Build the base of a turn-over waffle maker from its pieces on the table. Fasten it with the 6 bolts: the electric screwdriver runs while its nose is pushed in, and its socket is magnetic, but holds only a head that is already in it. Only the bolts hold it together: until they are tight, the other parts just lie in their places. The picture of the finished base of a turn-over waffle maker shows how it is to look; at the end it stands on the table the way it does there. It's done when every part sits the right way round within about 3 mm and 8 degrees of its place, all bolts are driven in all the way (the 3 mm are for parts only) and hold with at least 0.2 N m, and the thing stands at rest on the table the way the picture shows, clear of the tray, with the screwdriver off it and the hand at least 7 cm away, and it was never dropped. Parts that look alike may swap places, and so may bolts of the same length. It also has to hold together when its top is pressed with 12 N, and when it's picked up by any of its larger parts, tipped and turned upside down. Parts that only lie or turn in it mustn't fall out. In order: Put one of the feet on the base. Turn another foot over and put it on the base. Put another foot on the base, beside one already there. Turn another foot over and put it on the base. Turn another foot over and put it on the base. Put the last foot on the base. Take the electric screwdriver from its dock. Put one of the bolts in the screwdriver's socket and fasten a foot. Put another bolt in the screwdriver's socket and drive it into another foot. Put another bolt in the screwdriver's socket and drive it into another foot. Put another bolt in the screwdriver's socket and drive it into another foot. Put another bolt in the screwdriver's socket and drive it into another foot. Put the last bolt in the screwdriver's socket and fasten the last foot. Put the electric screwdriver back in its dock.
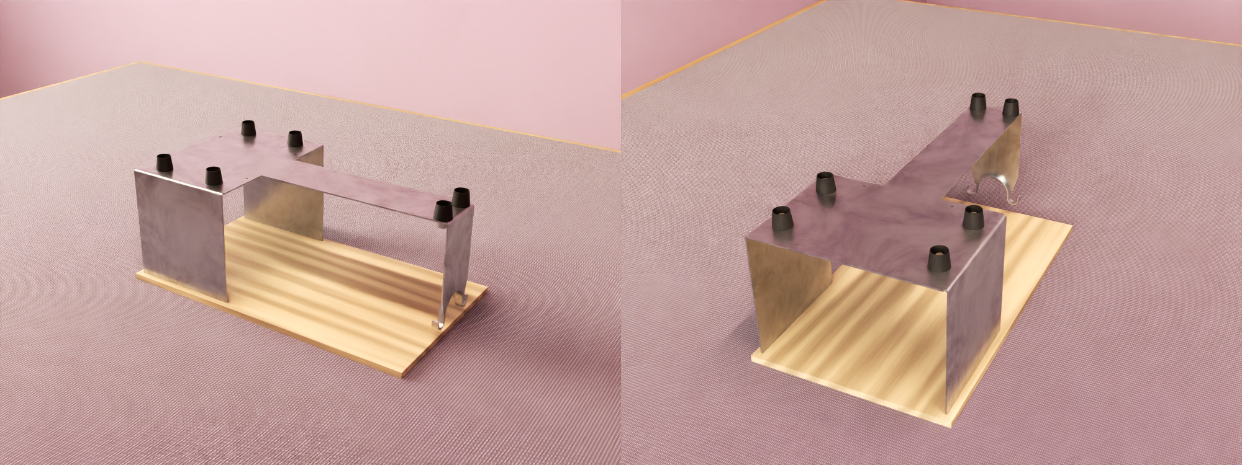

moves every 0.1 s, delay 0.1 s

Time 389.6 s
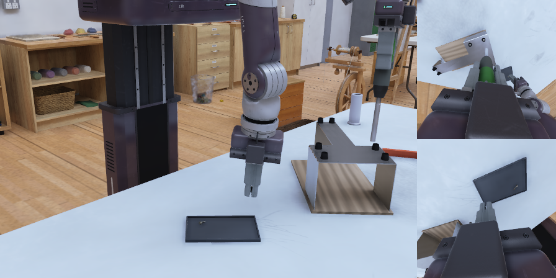C518 R523594454495599512402493520002e510471461 L590537483494599484451483415032e562432529

R526482527509515484500 L475498528486501510500
R528482527511516482500 L474498530485501510500
R530480529512517481500 L471498532484502511500
R532477532514518479500 L469498534482502512500
R533476534516518478500 L469499535481501512500
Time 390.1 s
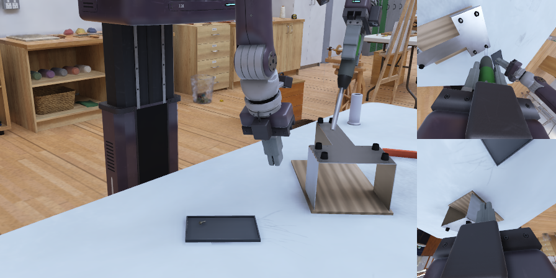C518 R538583470529592527414513549001e510463464 L576537499476587457455451425032e565424543

R529479528514515481500 L475504523485500509500
R522484520511510486500 L481510507491500505500
R512491511508505492500 L489509498497501503500
R504496503504502496500
L498499500500500500500
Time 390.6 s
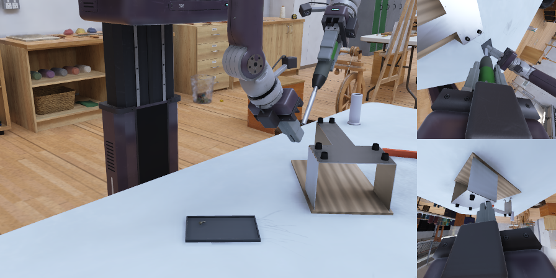C518 R549575481556575535430520568001e509463466 L567540506465574443462433436033e571430550

hold
R498498501
R499499501
R499500500
B496502500
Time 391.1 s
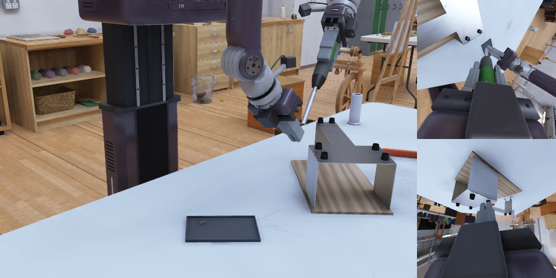C518 R549575481557574536430521569001e509464466 L567540507466575443462433436033e571430550

B487509500
L497498503499500500500 B475518500
B465525500
B457530500
B453533500
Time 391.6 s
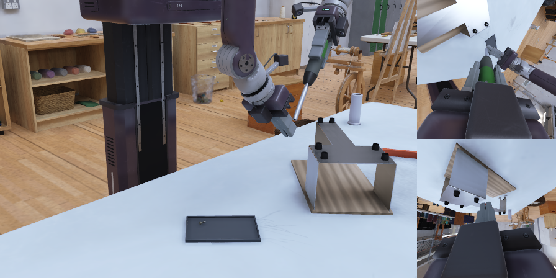C518 R547575495557574536430521569001e507463478 L564540521466575443461433436033e569430562

B454533500
B458529500
B466524500
B477517500
R499500498500500500500 L499499497 B489508500
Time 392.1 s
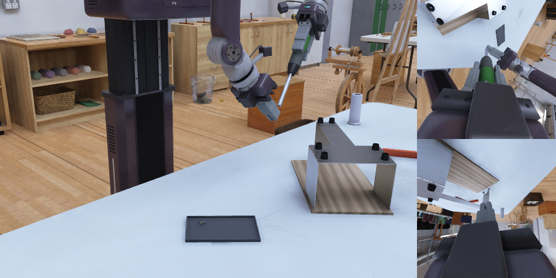C518 R542575523557574535430521569001e502464505 L560540548466574442462433437033e565431589

hold
hold
R499500498
hold
hold
